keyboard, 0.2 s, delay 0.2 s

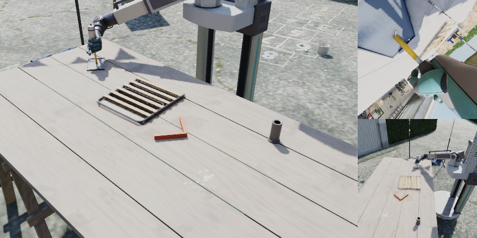R -488 747 1743, -66 14 -74, 74 30 -60, 0, tips 36 65 102, 19 31 74, 6 28 74, -8 26 69, -21 27 70. Base. Camera 853, 1 56 83, 100 -1 0

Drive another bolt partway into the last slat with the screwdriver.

> d1 w2 q6 thumb 0 1 -1
